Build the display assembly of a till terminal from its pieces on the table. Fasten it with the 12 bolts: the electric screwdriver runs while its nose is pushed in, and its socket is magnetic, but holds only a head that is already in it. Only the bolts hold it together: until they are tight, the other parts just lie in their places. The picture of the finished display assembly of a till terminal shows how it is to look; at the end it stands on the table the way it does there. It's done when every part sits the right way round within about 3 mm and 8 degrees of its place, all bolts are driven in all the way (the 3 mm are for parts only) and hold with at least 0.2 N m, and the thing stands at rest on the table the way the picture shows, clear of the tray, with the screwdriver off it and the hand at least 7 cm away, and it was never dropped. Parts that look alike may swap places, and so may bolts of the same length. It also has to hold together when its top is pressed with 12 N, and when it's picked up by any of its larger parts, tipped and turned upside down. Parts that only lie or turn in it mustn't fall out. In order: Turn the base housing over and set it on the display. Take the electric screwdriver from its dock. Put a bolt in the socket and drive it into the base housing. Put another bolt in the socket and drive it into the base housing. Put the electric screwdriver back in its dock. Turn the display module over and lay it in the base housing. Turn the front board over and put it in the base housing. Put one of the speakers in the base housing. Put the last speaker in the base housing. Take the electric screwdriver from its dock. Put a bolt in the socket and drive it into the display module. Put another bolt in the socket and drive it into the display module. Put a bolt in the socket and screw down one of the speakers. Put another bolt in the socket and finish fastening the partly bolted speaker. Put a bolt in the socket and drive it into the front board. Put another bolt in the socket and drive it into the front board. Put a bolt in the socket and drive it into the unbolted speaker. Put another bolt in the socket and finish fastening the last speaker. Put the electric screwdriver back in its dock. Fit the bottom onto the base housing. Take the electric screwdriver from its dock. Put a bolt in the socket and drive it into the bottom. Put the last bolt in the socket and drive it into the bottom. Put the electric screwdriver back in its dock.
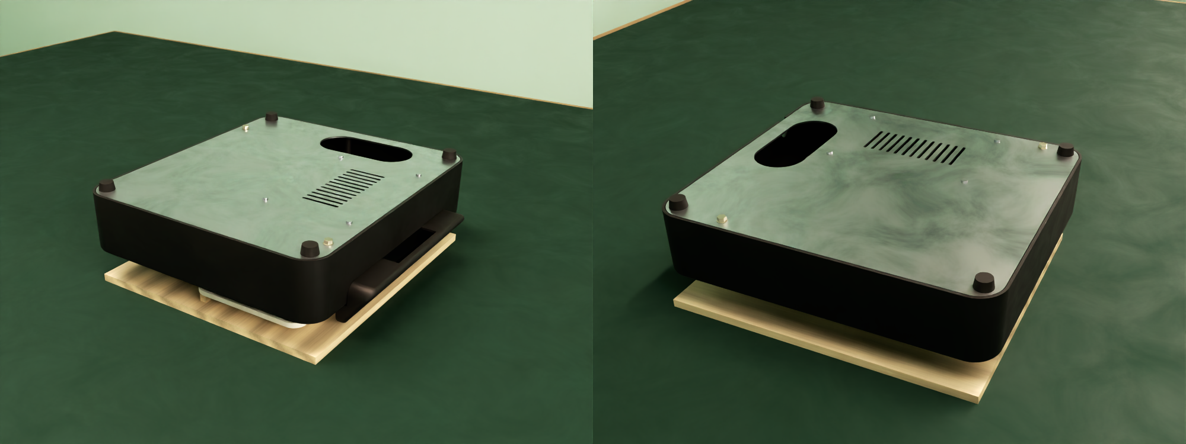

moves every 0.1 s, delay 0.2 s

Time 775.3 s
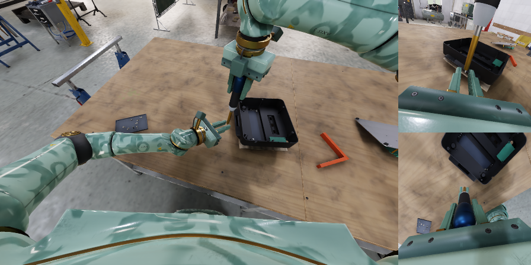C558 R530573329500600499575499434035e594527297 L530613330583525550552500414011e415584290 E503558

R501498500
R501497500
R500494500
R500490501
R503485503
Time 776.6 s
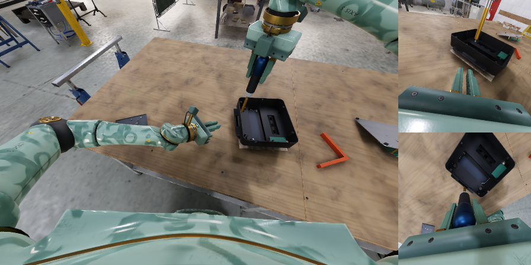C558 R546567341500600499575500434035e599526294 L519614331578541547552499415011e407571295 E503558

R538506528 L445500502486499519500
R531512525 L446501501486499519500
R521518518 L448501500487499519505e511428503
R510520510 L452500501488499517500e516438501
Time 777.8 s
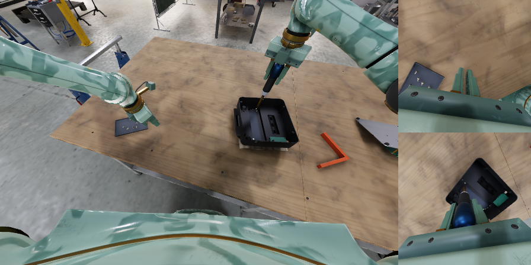C558 R570582358500600500575500434035e601539294 L453615333522597511558496418008e395516294 E503558

L444502501488499520500e495516500
L449505502489499519500e499519502
L458506503491499516500e501520503
L469511501494500512500e502520504
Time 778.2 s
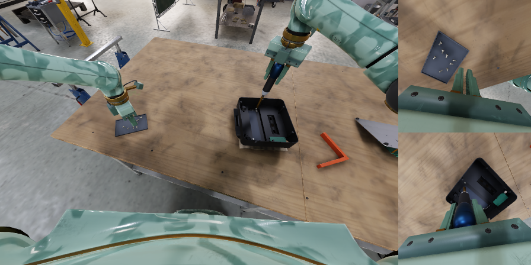C558 R570582358500600500575500434035e601539294 L429616334495600493560497420008e390522292 E503558

L481520499496500507500e501524504
L491520502498500504500e500521502
L496515500
L499509499
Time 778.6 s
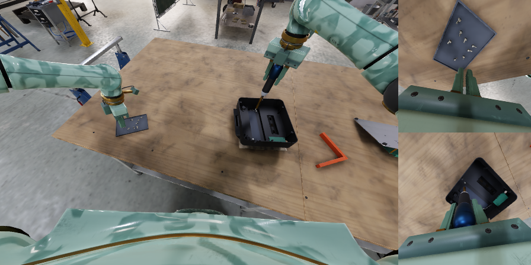C558 R570583359500600500575500434035e601540294 L416622335479596483561499420008e390532294 E503558

L500504500
hold
hold
hold
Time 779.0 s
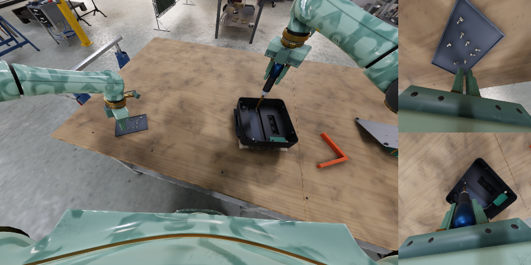C558 R570582359500600500575500434035e601539294 L415626335477596482560500420008e391536294 E503558

hold
hold
hold
hold
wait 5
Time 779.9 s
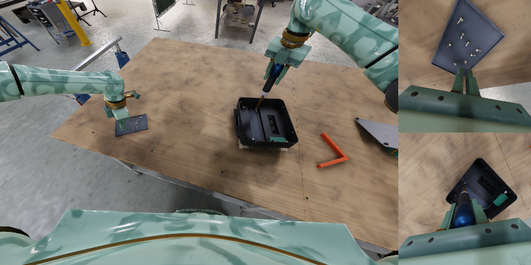C558 R570582359500600500575500434035e601539294 L414626335477596482560500420008e391536294 E503558

hold
hold
hold
hold
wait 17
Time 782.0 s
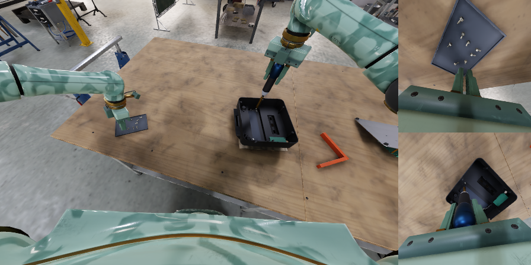C558 R570582359500600500575500434035e601539294 L414626335477596482560500420008e391536294 E503558

hold
hold
hold
hold
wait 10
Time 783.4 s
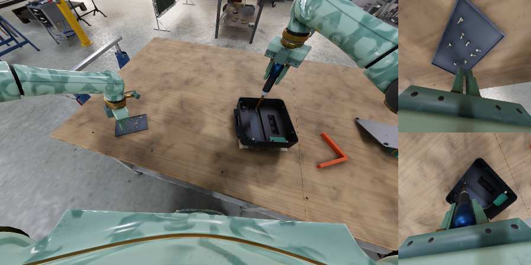C558 R570582359500600500575500434035e601539294 L414626335477596482560500420008e391536294 E503558

hold
hold
hold
hold
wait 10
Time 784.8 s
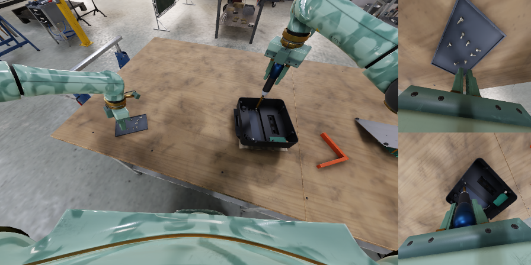C558 R570582359500600500575500434035e601539294 L414626335477596482560500420008e391536294 E503558

hold
hold
hold
hold
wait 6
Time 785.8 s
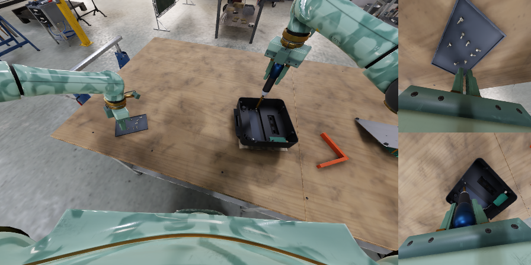C558 R570582359500600500575500434035e601539294 L414626335477596482560500420008e391536294 E503558

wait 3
R500500499
R501502499
R502504499
R502504499
R501504499
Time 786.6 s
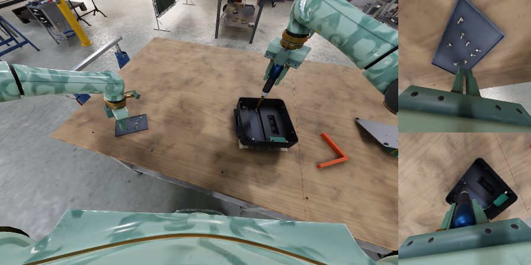C558 R570583359500600500575500434035e601540294 L414626335477596482560500420008e391536294 E503558

R500504499
R499504499
R500504499
R500504499
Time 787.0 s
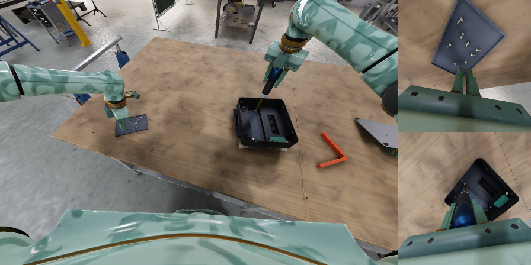C558 R570586359500600500575500434035e601541294 L414626335477596482560500420008e391536294 E503558

R501504499
R500498499
hold
hold
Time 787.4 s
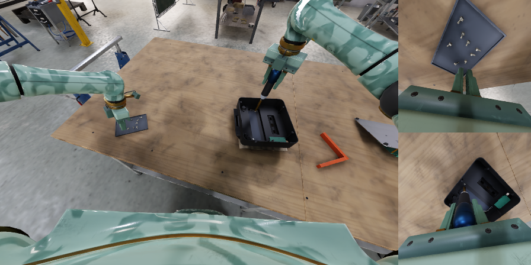C558 R571588359500600500575500434035e601543294 L414626335477596482560500420008e391536294 E503558

hold
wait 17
R500498499
R500497498
R500496498
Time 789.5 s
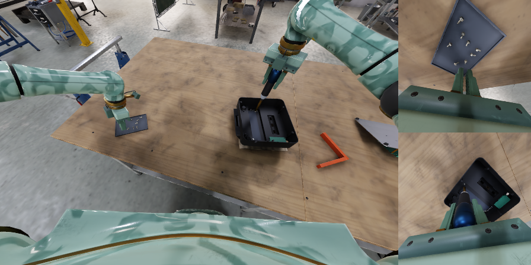C558 R571587358500600500575500434035e601542294 L414626335477596482560500420008e391536294 E503558

R500497499
R500500500
R500503500
R500504499
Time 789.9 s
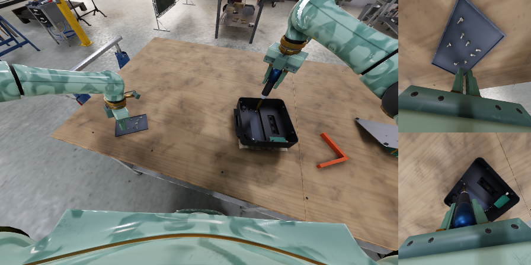C558 R571587358500600500575500434035e601542293 L414626335477596482560500420008e391536294 E503558

R500498499
hold
hold
hold
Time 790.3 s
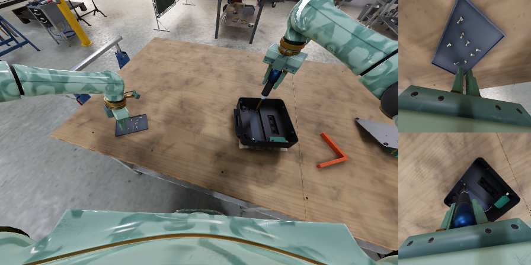C558 R571587358500600500575500434035e601542293 L414626335477596482560500420008e391536294 E503558

hold
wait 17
R499497500
R499496500
hold
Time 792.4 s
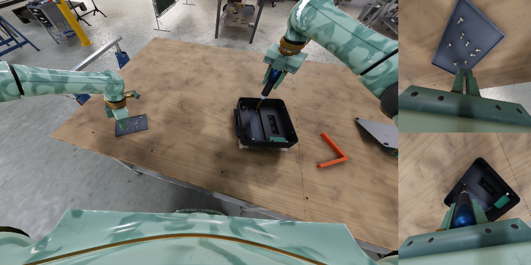C558 R571587358500600500575500434035e601542293 L414626335477596482560500420008e391536294 E503558

hold
R501501499
R501503499
R501504499
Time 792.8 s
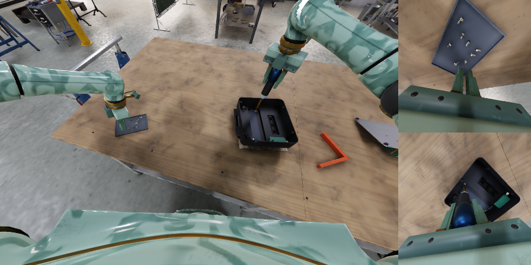C558 R570587359500600500575500434035e601542294 L414626335477596482560500420008e391536294 E503558

R500499499
hold
R500499500
hold
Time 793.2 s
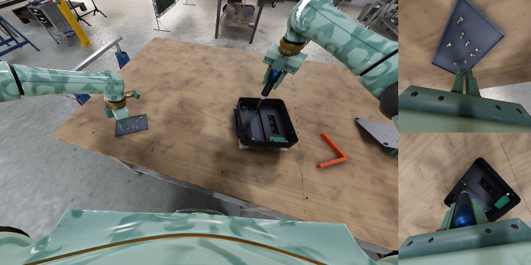C558 R571588359500600500575500434035e601543294 L414626335477596482560500420008e391536294 E503558

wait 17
R500498499
R500497499
R500496499
hold
R499500499
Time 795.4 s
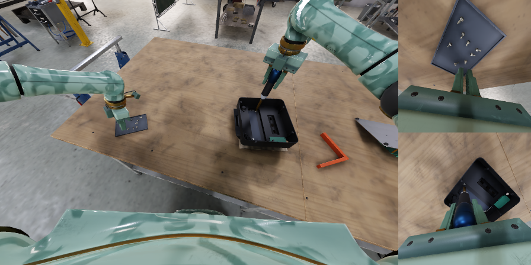C558 R571587358500600500575500434035e601542293 L414626335477596482560500420008e391536294 E503558

R499502498
R500504498
R501504499
R501502499
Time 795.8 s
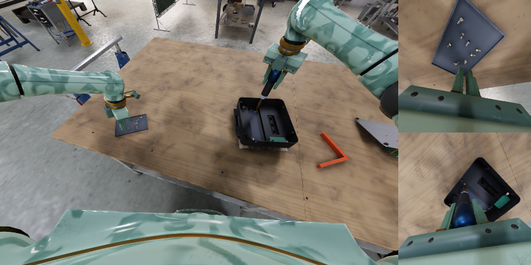C558 R570588358500600500575500434035e601543293 L414626335477596482560500420008e391536294 E503558

R499499500
R500499499
hold
hold
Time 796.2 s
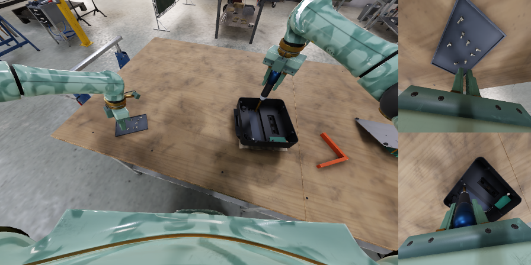C558 R571589358500600500575500434035e602543293 L414626335477596482560500420008e391536294 E503558

hold
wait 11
R501502500
R501503500
R501504500
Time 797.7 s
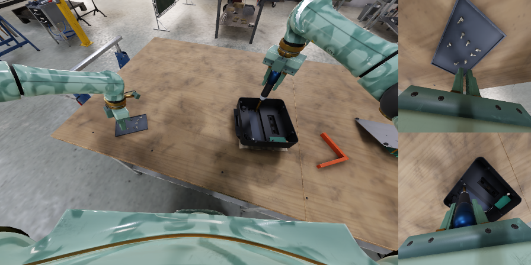C558 R571589358499600500575501434035e602543293 L414626335477596482560500420008e391536294 E503558

R501505499
hold
R501504499
hold
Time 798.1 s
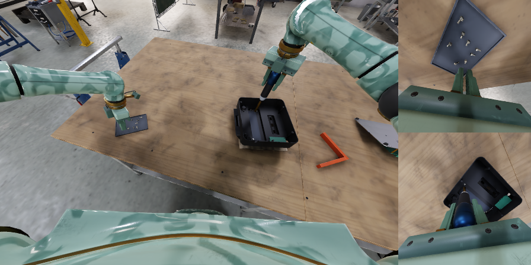C558 R571589358499600501575501434035e602544293 L414626335477596482560500420008e391536294 E503558

R500505499
hold
R501505499
hold
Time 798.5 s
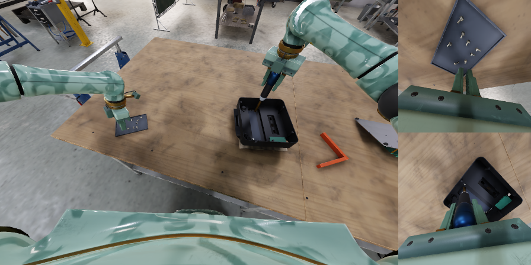C558 R571590359500600501575501434035e602544293 L414626335477596482560500420008e391536294 E503558

R501505499
hold
R501505499
hold
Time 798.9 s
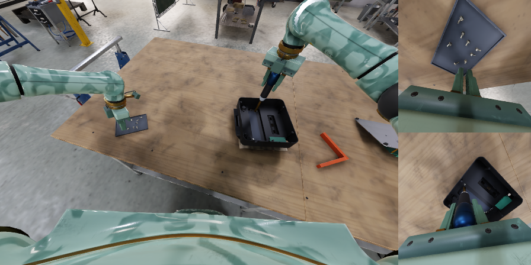C558 R571590359499600501575501434035e602544293 L415626335477596482560500420008e391536295 E503558

R501506499
hold
hold
hold
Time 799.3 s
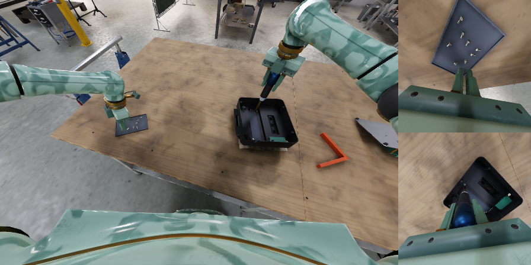C558 R571590359499600501575501434035e602544293 L415626335477596482560500420008e391536295 E503558

hold
Re498508500
hold
hold
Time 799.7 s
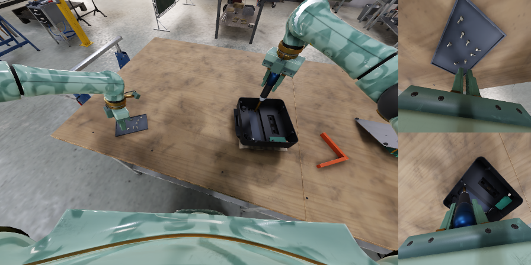C558 R571590359499600501575501434035e602544293 L415626335477596482560500420008e391536295 E503558

hold
hold
R501506499
hold
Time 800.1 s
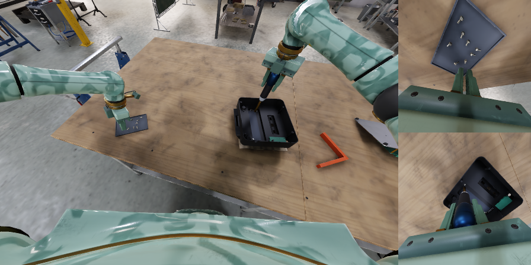C558 R571590359499600501575501434035e601546293 L414626335477596482560500420008e391536295 E503558

hold
hold
hold
hold
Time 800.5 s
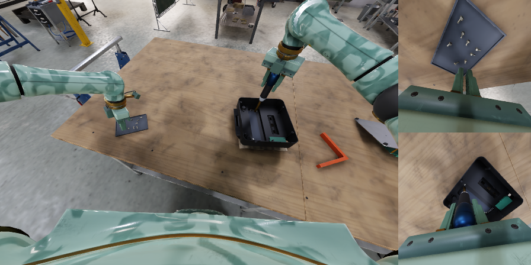C558 R571591359500600501575501434035e601546293 L415626335477596482560500420008e391536295 E503558

hold
hold
hold
R501506499
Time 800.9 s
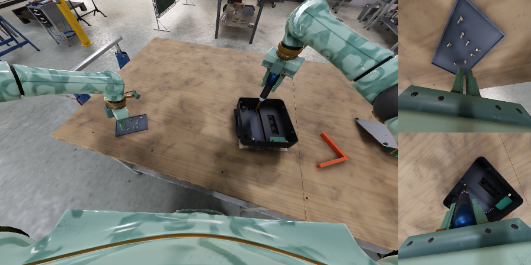C558 R571591359500600501575501434035e601546293 L415626335477596482560500420008e391536295 E503558

hold
hold
hold
hold
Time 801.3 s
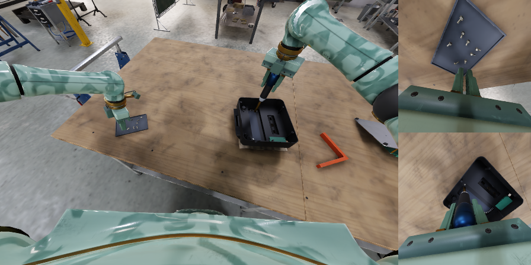C558 R571591359500600501575501434035e601546293 L415626335477596482560500420008e391536295 E503558

hold
hold
hold
hold
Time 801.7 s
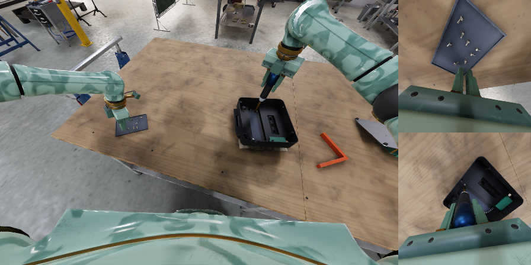C558 R571591359500600501575501434035e601546293 L415626335477596482560500420008e391536295 E503558

R501506499
hold
L501501500500499500500
L501503501500498500500
L501505501500496500500e500507500
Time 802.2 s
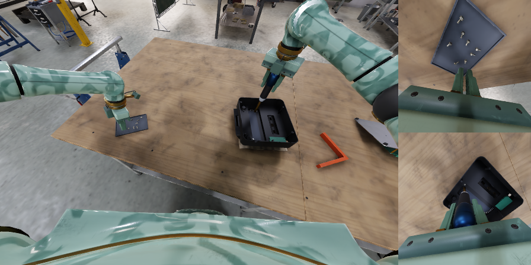C558 R571591359500600501575501434035e601546293 L415626335477596482560500420008e391536295 E503558

L502505501500495500500
L502505500500496500500e500509499
L501505501
L500506499500499500500
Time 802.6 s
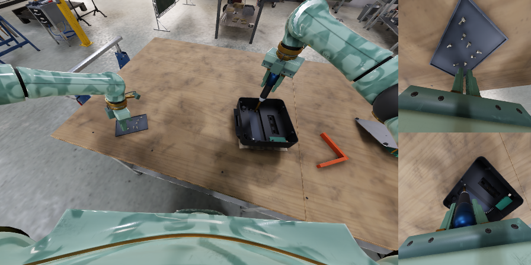C558 R571591359500600501575501434035e601546293 L415628335478596481564500424008e392538295 E503558

L501506499e499507499
L501505500
L500503501e498507498
hold
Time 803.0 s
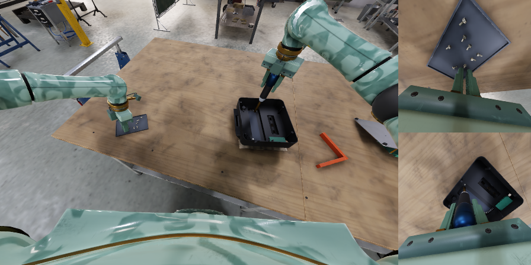C558 R571591359500600501575501434035e601546294 L415631335478596481566500425008e392541295 E503558

hold
hold
hold
hold
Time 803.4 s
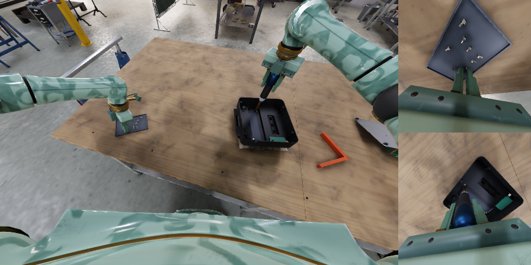C558 R571591359500600501575501434035e601546293 L415631335478596481566500425008e391543294 E503558

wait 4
L500501500
hold
L501501500
hold
hold
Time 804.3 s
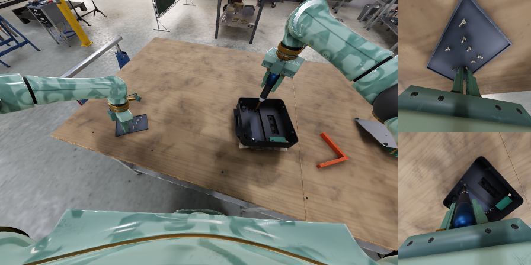C558 R571591359500600501575501434035e601546293 L415632335478596481566500425008e391543294 E503558

L500501500
hold
hold
hold
Le496514494
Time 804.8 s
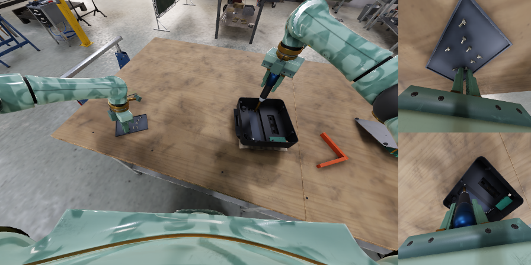C558 R571591359500600501575501434035e601546294 L415632335478596481566500425008e391543294 E503558

hold
hold
hold
L500501500500500500497
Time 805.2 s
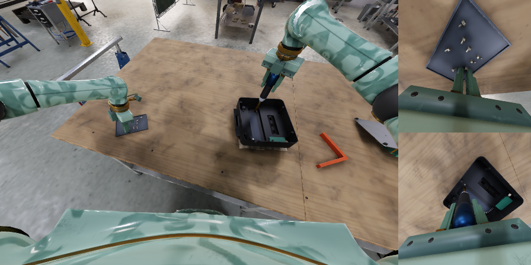C558 R571591359499600501575501434035e601546294 L415632336479596481566500425007e390547293 E503558

hold
L500501500500500500505
hold
hold
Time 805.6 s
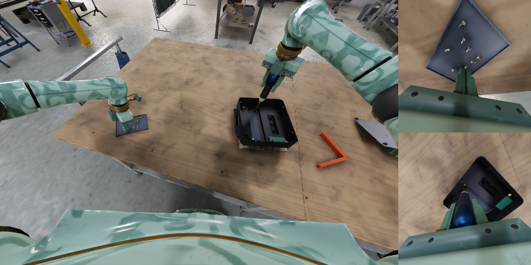C558 R571591359500600501575501434035e601546294 L415632336479596481566500425002e390547293 E503558

hold
hold
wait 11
L499501500500500500495
hold
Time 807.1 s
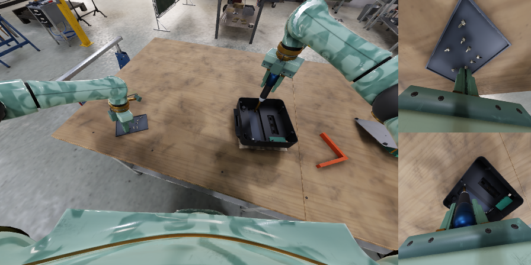C558 R571591359499600501575501434035e601546294 L415632336479596481566500425003e390547293 E503558

hold
hold
hold
hold
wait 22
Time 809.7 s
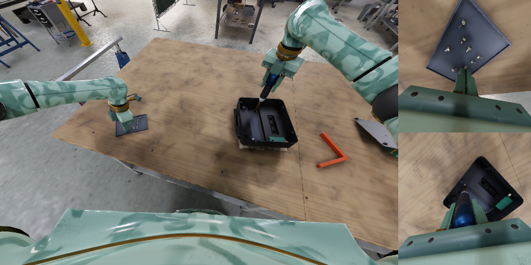C558 R571591359499600501575501434035e601546294 L415632336479596481566500425002e390547293 E503558

hold
L500500500
L500497500
L500491500
L502481500
L507474501501500498500
L520473502503501494500
L534478501505502490500
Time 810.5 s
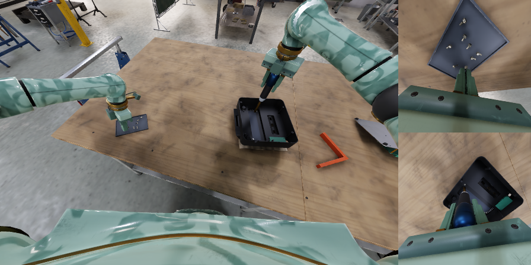C558 R571591359500600501575501434035e601546294 L415628335479596481566500425002e389545292 E503558

L547486501507502486500
L555491502509502483500e499500499
L559493501510503481500
L560493500510503481500
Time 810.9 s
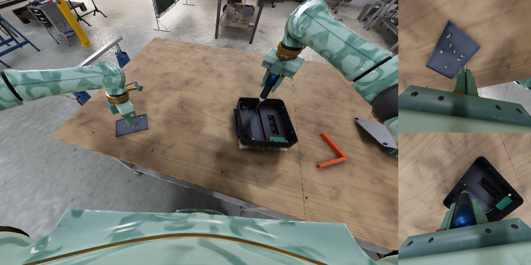C558 R571591359500600501575501434035e601546294 L428619336492599489564497423002e387542291 E503558

L560493500510503481500
L561493501510503481500
L561494501511502481500e507512505
L561494501512502481500
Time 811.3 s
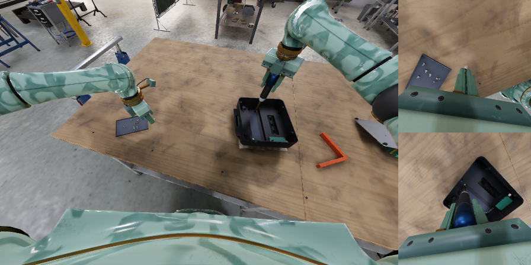C558 R571591359500600501575501434035e601546294 L453616336518598503559492420002e388544292 E503558

L560494501512503481500
L559493502512502482500
L559492501512502482500
L560492500513502482500
